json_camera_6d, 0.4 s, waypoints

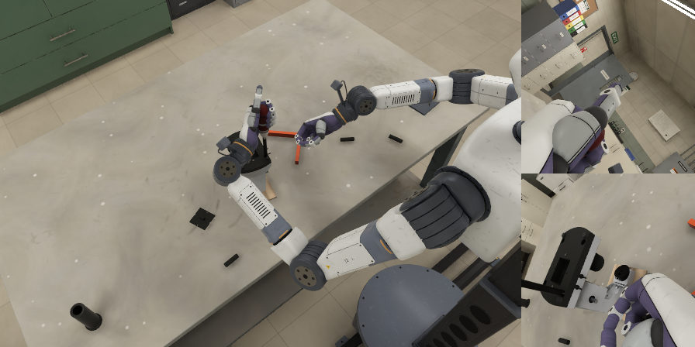R 126 -77 1236, -49 84 -25, -65 -16 74, 0, tips 18 41 106, 19 52 107, 7 44 67, -10 41 60, -21 40 55. L 59 -170 1071, 93 -37 -4, 31 84 -44, 0, tips 68 -94 79, 22 -39 77, 5 -35 71, -11 -32 66, -29 -43 73. Base. Camera 1165, -6 -58 -81
{"right": {"position": [0.126, -0.077, 1.236], "rotation": [-0.582, -0.527, -0.619, -0.650, -0.155, 0.744], "gripper": 0.000, "thumb": [0.018, 0.041, 0.106], "index": [0.019, 0.052, 0.107], "middle": [0.007, 0.044, 0.067], "ring": [-0.010, 0.041, 0.060], "little": [-0.021, 0.040, 0.055]}, "left": {"position": [0.059, -0.170, 1.071], "rotation": [-0.194, -0.392, -0.899, 0.312, 0.844, -0.436], "gripper": 0.000, "thumb": [0.068, -0.094, 0.079], "index": [0.022, -0.039, 0.077], "middle": [0.005, -0.035, 0.071], "ring": [-0.011, -0.032, 0.066], "little": [-0.029, -0.043, 0.073]}, "base": [0.000, 0.000, 0.000]}

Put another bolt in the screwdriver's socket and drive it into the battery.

{"right": {"position": [0.126, -0.078, 1.235], "rotation": [-0.582, -0.527, -0.620, -0.651, -0.156, 0.743], "gripper": 0.000, "thumb": [0.017, 0.042, 0.105], "index": [0.019, 0.051, 0.106], "middle": [0.007, 0.044, 0.067], "ring": [-0.010, 0.041, 0.060], "little": [-0.021, 0.040, 0.055]}, "left": {"position": [0.059, -0.169, 1.073], "rotation": [-0.205, -0.392, -0.897, 0.311, 0.843, -0.439], "gripper": 0.000, "thumb": [0.064, -0.096, 0.080], "index": [0.022, -0.039, 0.072], "middle": [0.005, -0.037, 0.066], "ring": [-0.011, -0.034, 0.062], "little": [-0.029, -0.044, 0.072]}, "base": [0.000, 0.000, 0.000]}
